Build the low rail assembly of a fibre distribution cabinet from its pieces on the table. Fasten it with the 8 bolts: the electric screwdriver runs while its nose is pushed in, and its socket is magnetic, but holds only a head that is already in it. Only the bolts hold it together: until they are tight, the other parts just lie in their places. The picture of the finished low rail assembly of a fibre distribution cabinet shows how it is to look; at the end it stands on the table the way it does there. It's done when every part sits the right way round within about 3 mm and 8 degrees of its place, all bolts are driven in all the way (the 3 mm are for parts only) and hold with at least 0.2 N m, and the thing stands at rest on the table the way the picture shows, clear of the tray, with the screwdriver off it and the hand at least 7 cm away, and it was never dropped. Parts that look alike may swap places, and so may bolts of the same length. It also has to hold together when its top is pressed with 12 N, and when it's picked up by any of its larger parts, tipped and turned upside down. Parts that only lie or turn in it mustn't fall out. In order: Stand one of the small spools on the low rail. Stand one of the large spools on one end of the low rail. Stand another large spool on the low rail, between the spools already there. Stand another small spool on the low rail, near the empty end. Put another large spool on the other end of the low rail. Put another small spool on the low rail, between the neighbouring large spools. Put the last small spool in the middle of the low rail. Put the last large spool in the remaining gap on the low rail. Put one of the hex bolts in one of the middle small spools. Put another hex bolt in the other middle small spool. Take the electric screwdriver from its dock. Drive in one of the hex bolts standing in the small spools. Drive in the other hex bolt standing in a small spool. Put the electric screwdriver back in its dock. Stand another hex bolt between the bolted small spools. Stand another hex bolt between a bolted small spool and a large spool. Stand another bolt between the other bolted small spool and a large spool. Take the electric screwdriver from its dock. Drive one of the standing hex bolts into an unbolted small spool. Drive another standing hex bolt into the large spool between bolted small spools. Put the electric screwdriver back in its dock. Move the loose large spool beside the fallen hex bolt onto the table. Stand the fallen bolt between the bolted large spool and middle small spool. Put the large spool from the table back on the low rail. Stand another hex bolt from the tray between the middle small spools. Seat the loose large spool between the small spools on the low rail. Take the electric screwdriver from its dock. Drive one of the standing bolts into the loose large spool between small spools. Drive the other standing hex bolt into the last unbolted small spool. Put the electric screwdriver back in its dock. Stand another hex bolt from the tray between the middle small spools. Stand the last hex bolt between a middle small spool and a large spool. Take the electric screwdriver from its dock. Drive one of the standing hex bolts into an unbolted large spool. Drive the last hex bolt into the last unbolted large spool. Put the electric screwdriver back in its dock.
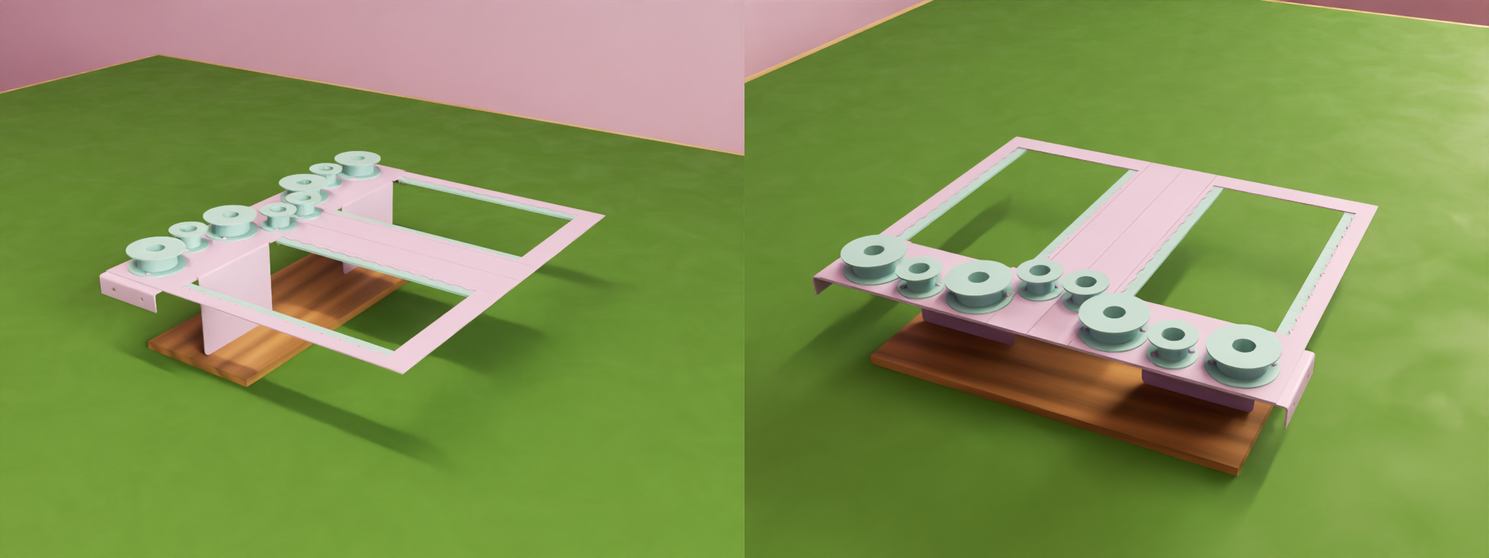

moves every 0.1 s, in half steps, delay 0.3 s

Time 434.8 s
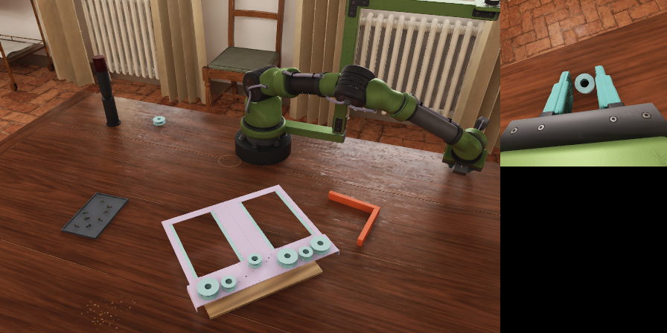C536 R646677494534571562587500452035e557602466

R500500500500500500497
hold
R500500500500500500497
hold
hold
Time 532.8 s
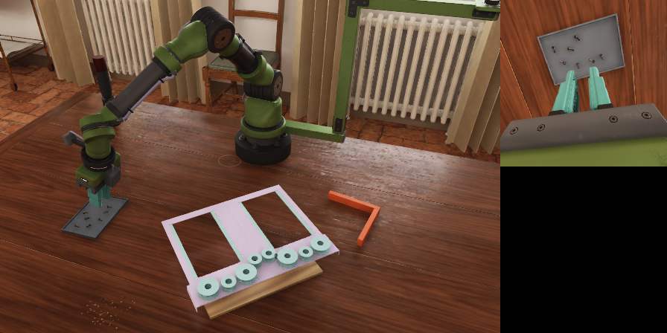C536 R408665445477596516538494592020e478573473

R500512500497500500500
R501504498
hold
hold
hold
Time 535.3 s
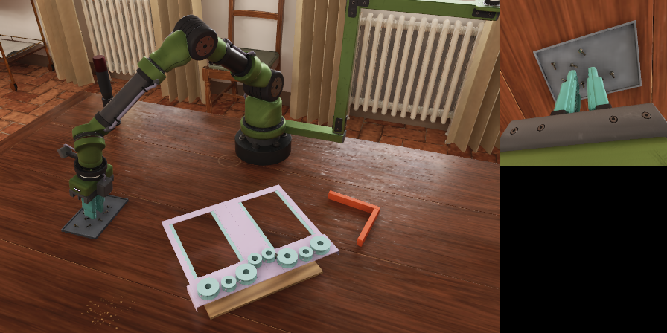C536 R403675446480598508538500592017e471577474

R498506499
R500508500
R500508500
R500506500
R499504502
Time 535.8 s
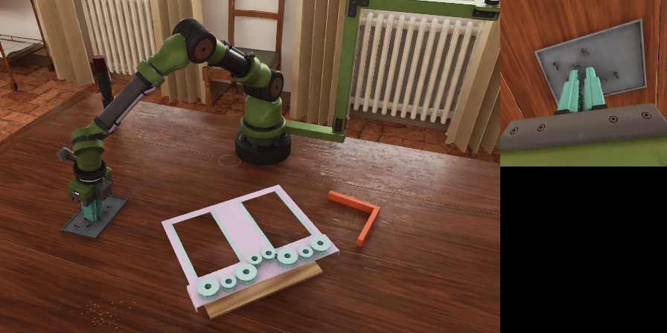C536 R402677445480598508538500592011e470578473

hold
hold
hold
hold
hold
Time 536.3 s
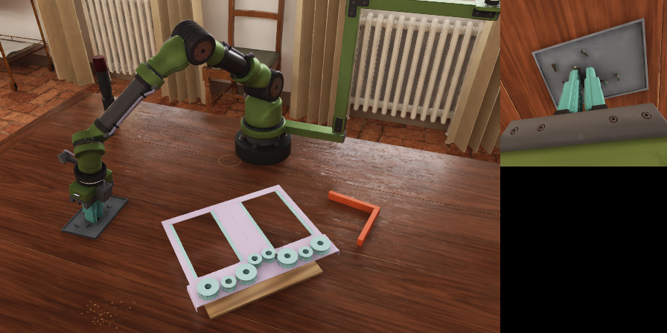C536 R402678445480598508538500592011e470579473

hold
hold
hold
hold
hold
R501500498
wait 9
R500500500500500500497
R500500500500500500507
hold
hold
R500500500500500500497
R500500500500500500497
hold
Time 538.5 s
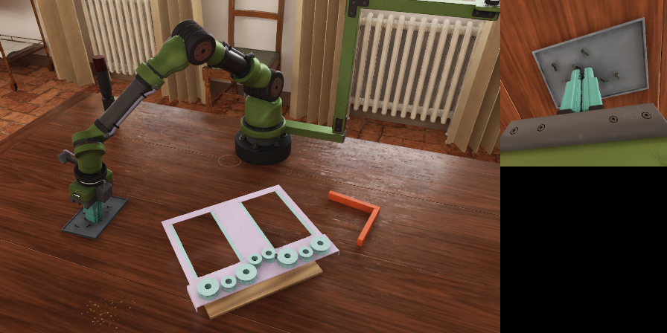C536 R403678445480598508538500592008e470579473

hold
hold
hold
hold
R500500500500500500507
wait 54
R500496500
R503478500502500501500
R507460497505500503500
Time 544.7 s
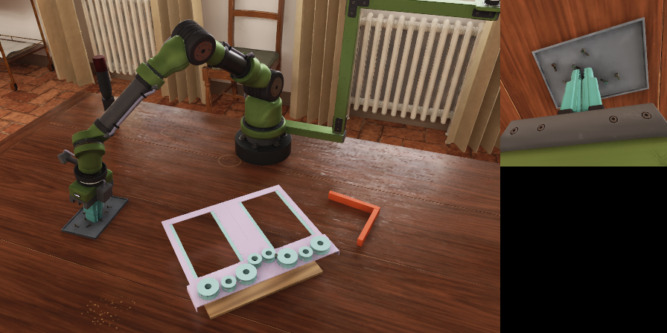C536 R403678445480598508538500592005e470579473

R521444490513498506500
R537436482518498510500
R550438477518498513500
R560444476520498514500
R571456472519498515500
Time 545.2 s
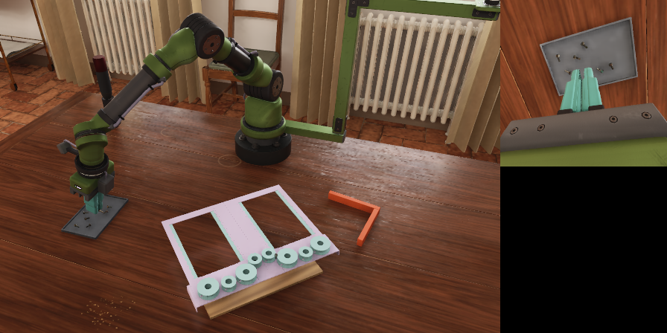C536 R406668444477596514537496593005e475575473

R577468466517498517500
R581476461516498519500
R583484458516496519500
R584492456517496521500e575520472
R585496455516496523500
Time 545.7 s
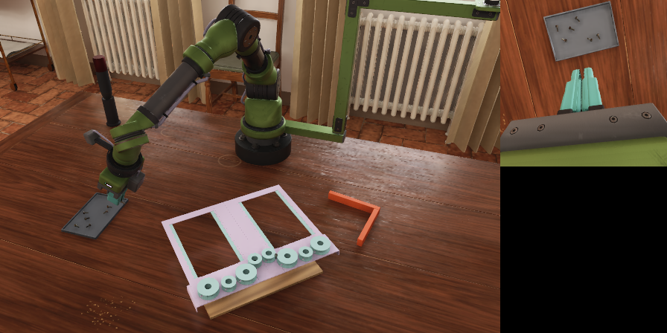C536 R422656436464589527537487592005e493570469

R584498453513496524500
R581498454510494524500
R581498454509494526500
R582496455509494526500
R582494452506492526500
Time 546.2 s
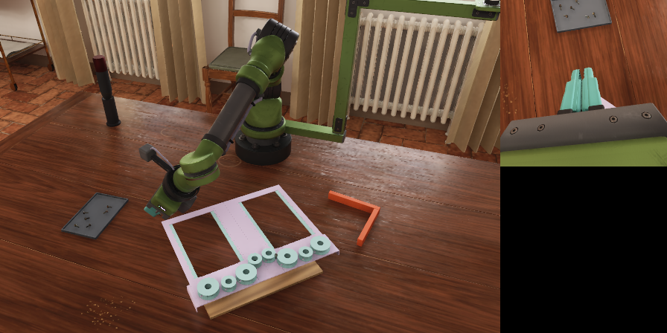C536 R448653423443573538537482591005e513576463

R582492450505492528500
R583492448504492529500
R583494448502492528500
R581492447501490527500
R580488448499490529500
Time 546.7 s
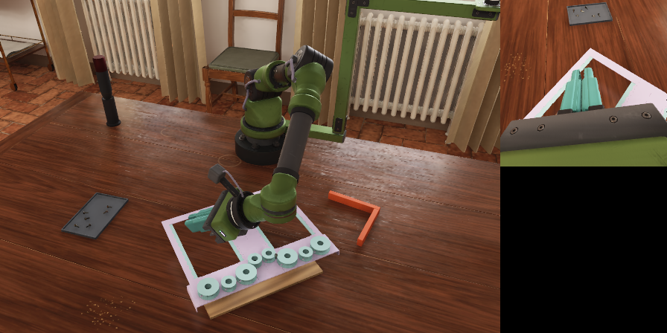C536 R469651411425555537535485593005e531588458

R574488449499490529500
R568494452499490526500
R554506462497490522500
R536516474497492515500
R516518487499496509500
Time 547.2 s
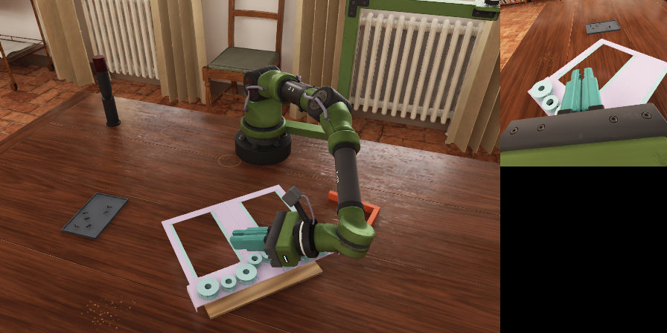C536 R493648395409530529529494596005e542609454

R503516495499498504500
R500508497
hold
hold
hold
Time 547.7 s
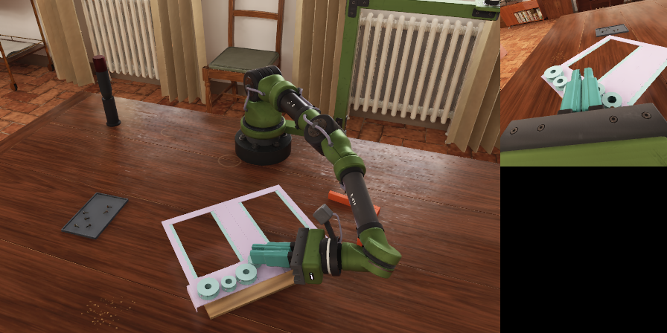C536 R500652390405520524524499597005e541625451

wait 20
R500502500
R500506500
R500508500498500499500
R500508500
R500508500
R497508500
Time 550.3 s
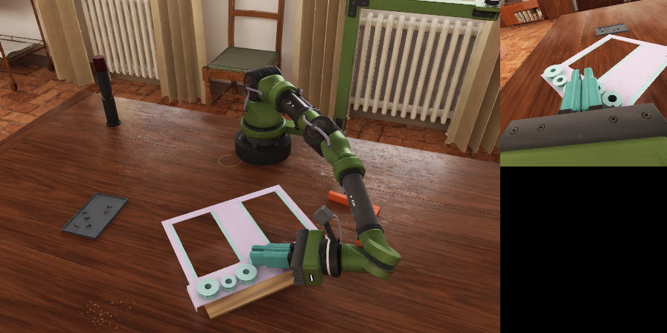C536 R500653390405521524524499597005e540625451

R497506500
R497504500
R496504502
R496504502
hold
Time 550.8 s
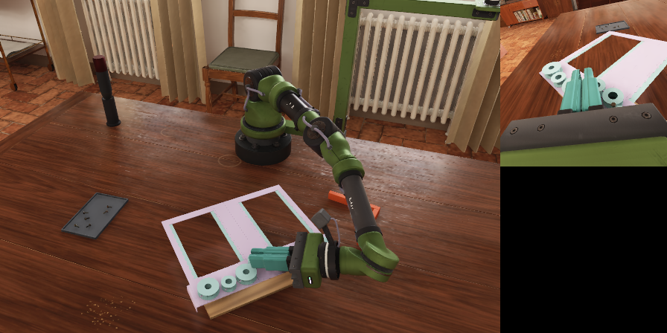C536 R500655390405521524524500597005e540626451

R499500502
R499500502
hold
hold
hold
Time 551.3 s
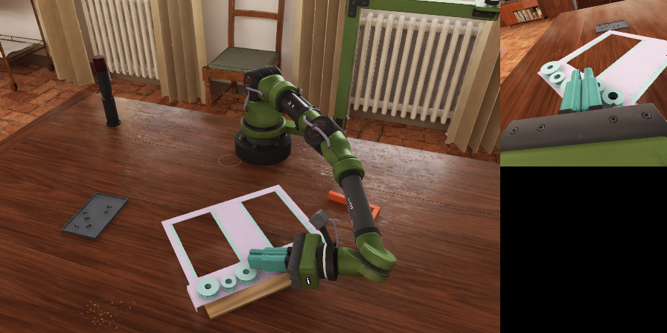C536 R499656391405521524524500597005e541625451

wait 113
R500500500500500500514
R500500500500500500505
hold
hold
R500500500500500500497
R500500500500500500497
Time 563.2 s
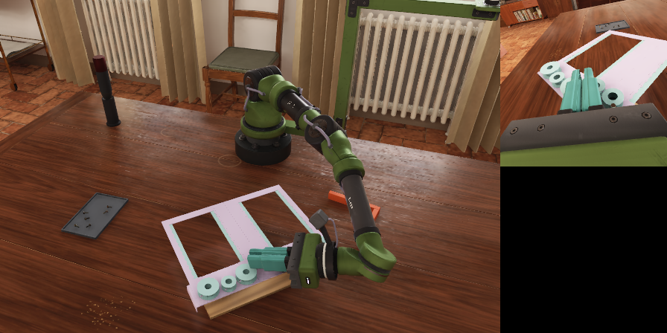C536 R499656391405521523524500597011e541625451

hold
R497490500
R495474504500502500497
R482470515500506497500
R463476528500508497500
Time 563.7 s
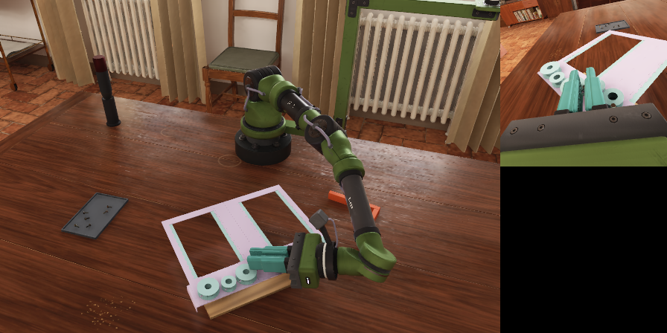C536 R499656391405521523524500597011e541625451

R446486543501508496500
R432494555502510494540e509432518
R424498564500514493540
R420500569499514494535
R420500569499514494500
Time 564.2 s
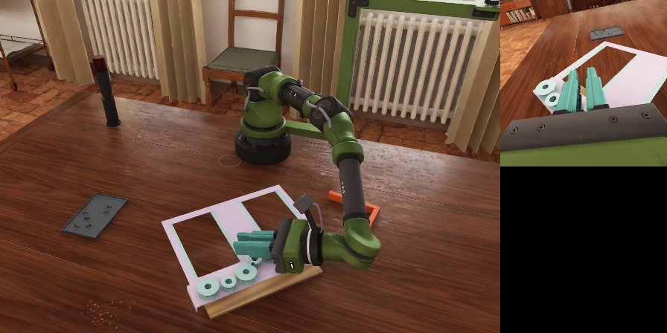C536 R493650395407523528528499596013e544612454

R424500571499514494500
R427500573499514494500
R427500573499514494500
R427498576497514493500
R428496579497514493500
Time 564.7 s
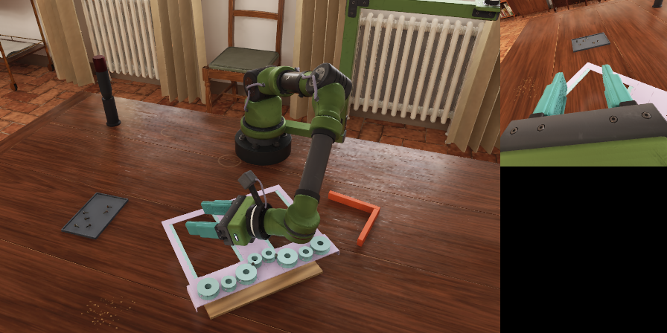C536 R469649415413529540541497591060e540596458

R431498578499512494500
R431500578499512494500e469474505
R431500578498514496500
R431498581498514496500
R432496584496512495500
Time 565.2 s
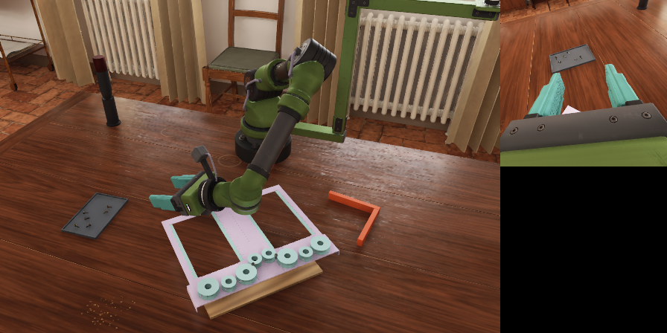C536 R451649434420534549551496586062e531585460

R434498584496512495500
R439498584498512496500
R442498586497514498500
R442500586497514498500
R443500589497512498500
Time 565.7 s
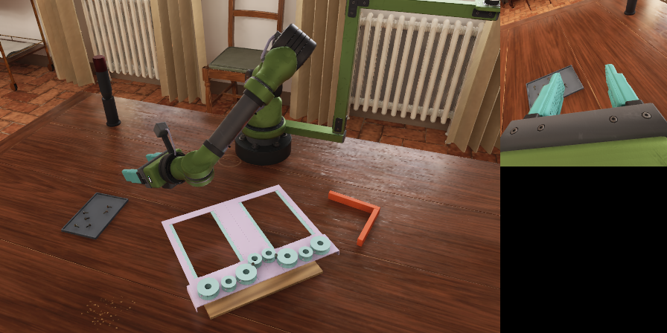C536 R432649457428539557561496579062e520578462

R444498590495512497500
R447496590495512497500
R452498593497512498500
R456500594497512498500
R458500595497512498500e453502508
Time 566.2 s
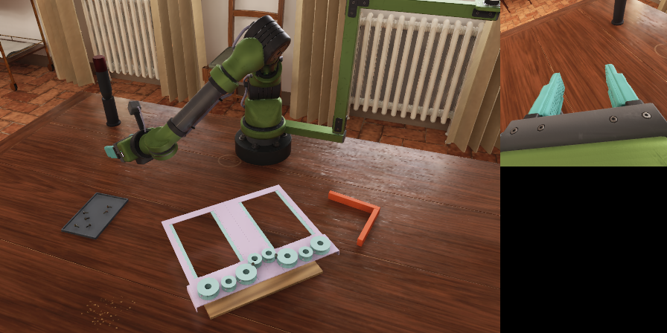C536 R414649484438544565571496570062e507574464

R459498598497512500500
R463496601497512500500
R466494601496512499500
R467494599496512499500
R467496599496512499500
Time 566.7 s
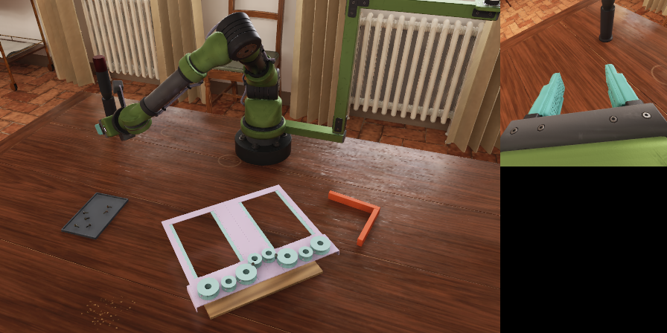C536 R401648511447547571579497561062e493574466

R471500601497512500500
R473500601497510500500
R474500597497510500500
R473500591497510500500
R475500575499508502500
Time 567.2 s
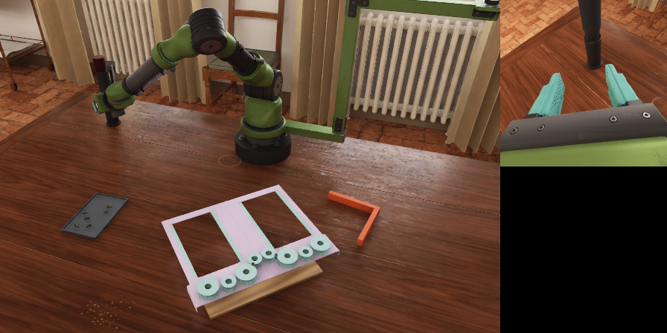C536 R392648539456550575586498551062e476574474

R476498556
R479498537500500500500
R487498522
R492498511
hold
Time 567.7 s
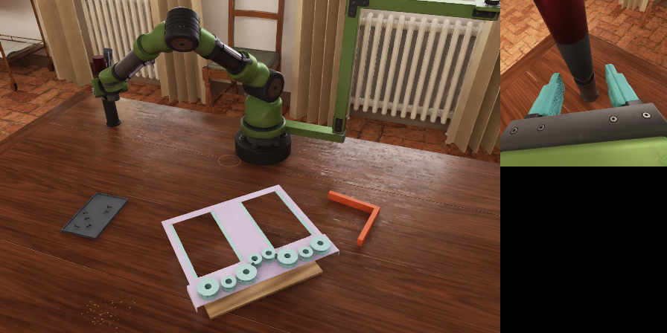C536 R385648562462551577590500544062e462576484

R500500500
hold
hold
hold
hold
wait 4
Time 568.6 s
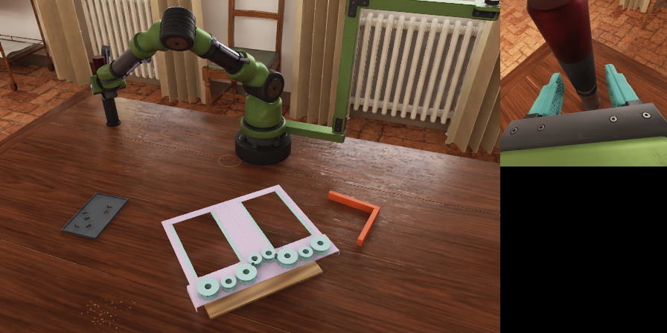C536 R383647565462551577589499545062e460576486

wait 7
R499500502
R497500505
R495500507
R497500505
R497500505
R497500505499500502500
hold
hold
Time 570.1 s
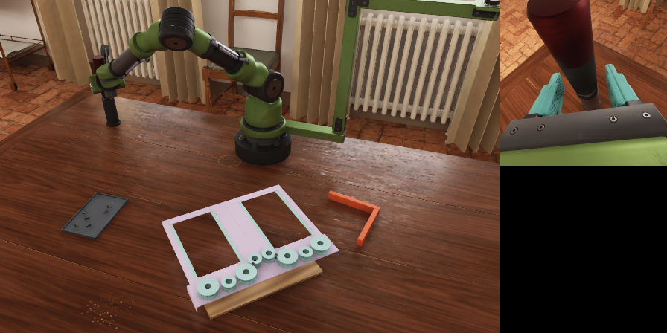C536 R382647567462551577589499545062e460576487

R500500500500500500460
R500500500500500500460
R498500499500500500460
hold
R500500500500500500460
R500500500500500500460
hold
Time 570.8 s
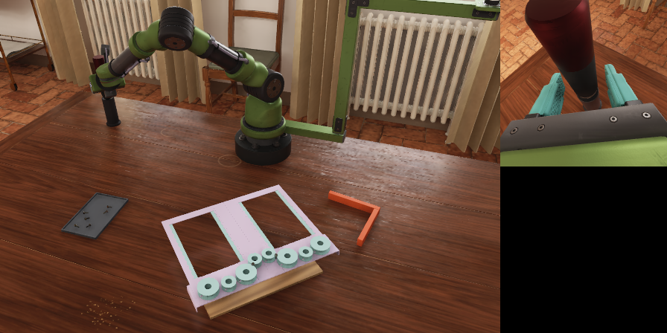C536 R382647567462551577589500545054e459576487

hold
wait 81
R500486500
R500462500
R502432501
R502412501
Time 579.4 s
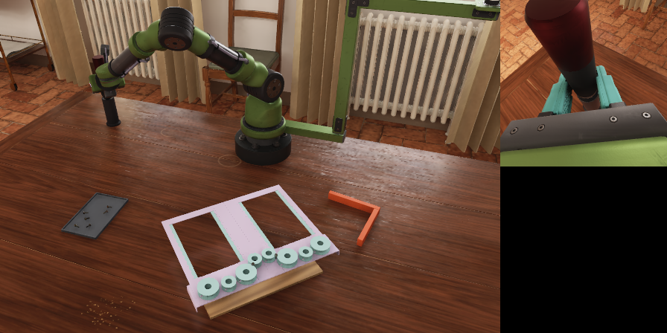C536 R382647567462551577590500545038e459576487

R502402501502498501500
R501396498502494501500
R501408488500490500500
R501430474500484500500
R504454452502480501500
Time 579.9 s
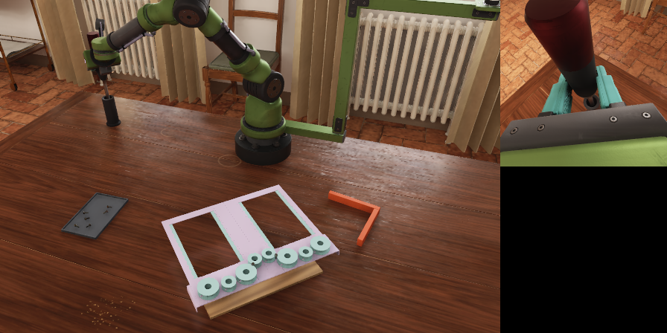C536 R382629567461551576589500545038e468565494

R508474432502478501500
R515488413500476500500
R522496398500472500500
R527500392500470500500e562480519
R531504392500470500500
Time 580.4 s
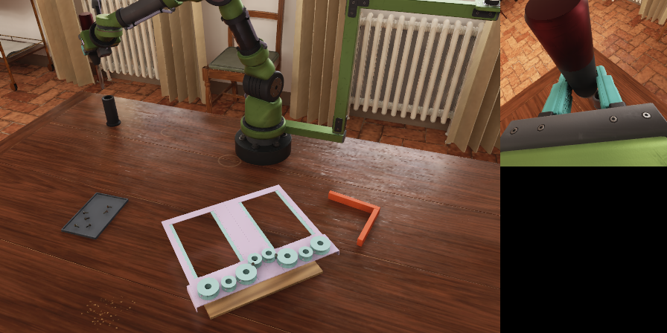C536 R383612554447551568579500561038e483555500

R534504395500470500500
R536504396500472500500
R537504394500472500500
R537506394500470500500
R540506394500470500500
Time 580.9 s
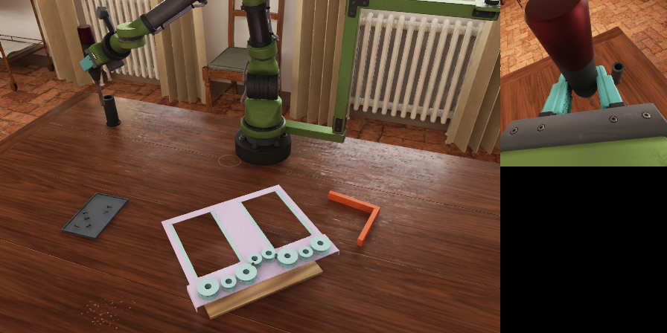C536 R392612524430551550559500581038e500550509

R544504394500470500500
R547502398500470500500
R549502402500470500500
R552502405500470500500
R555502404500470500500
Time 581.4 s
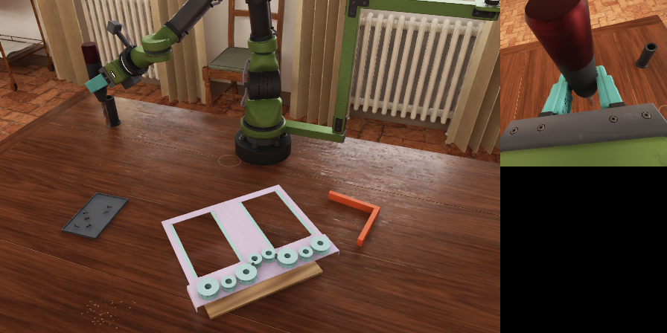C536 R402613498420551531536500593038e502548524

R556504402499470502500
R556506402499470502500
R557506404500470500500
R562504407500470500500
R564502408500470500500
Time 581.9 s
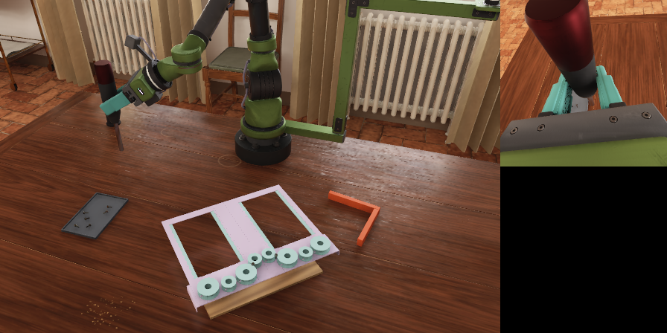C536 R418615469414551504505501600038e502548526

R566502409500470500500
R567502410500470500500
R571502413500470500500
R574500415499470502500
R577502417499470502500
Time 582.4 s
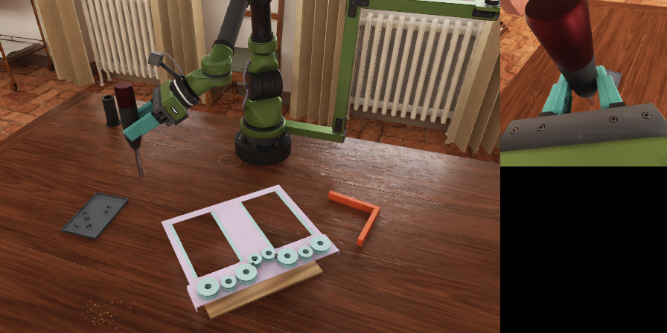C536 R436616443416551480477500597038e504548519

R579502418500468500500
R578502423500470500500
R581502425500470500500
R582502428498470499500
R584500429498470499500
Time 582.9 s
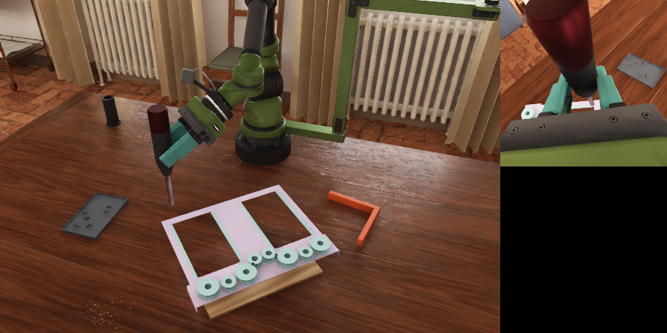C536 R458617420426551457450500586038e509549512

R584502429499470502500e528508471
R589502432499470502500
R592502438500470500500
R583506448500474500500
R567512459498478499500
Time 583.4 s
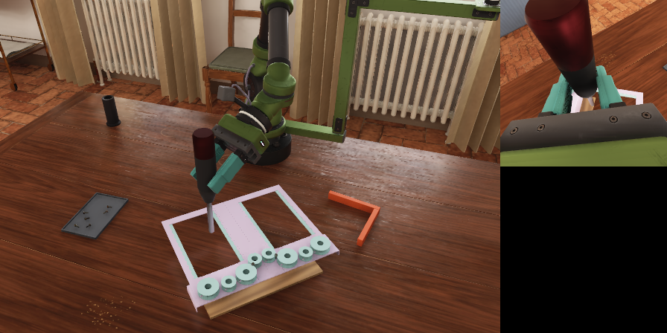C536 R481619400441551437427500569038e515550504

R543518474497484500500
R521520488499490502500e502504487
R507516497
R500508500
R500506500
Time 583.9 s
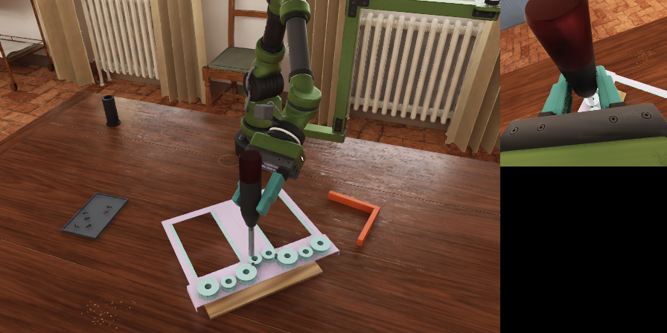C536 R499623388455551426415500552038e520553497

R500504500
R500502500
hold
hold
hold
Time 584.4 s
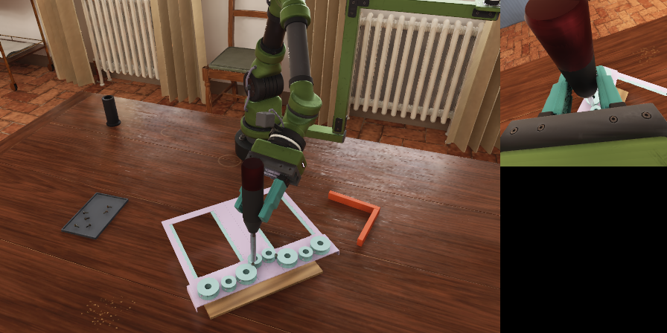C536 R500625388456551426414500551038e520554495

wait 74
R502500501
R500504500
R500508500
R499506502
R499502502
R500502500
hold
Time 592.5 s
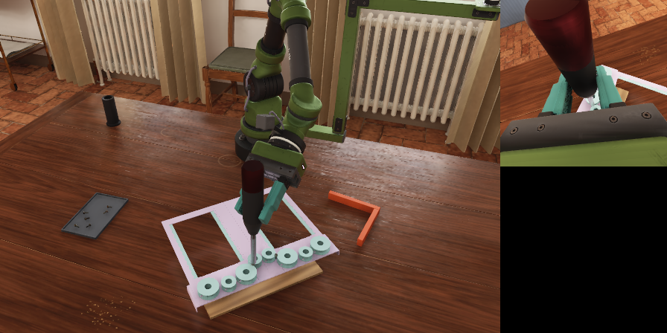C536 R500627388456551426414500551038e521554495

R500500500
hold
hold
hold
hold
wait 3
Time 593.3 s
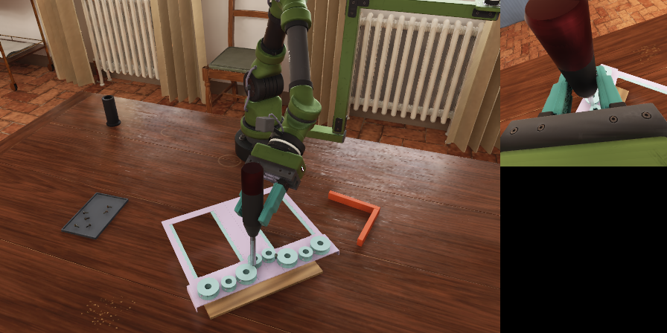C536 R499628388456551426414500551038e521554494

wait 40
R500502500
R500506503
R500508503
R499510502
hold
R499508502
hold
hold
R500504500
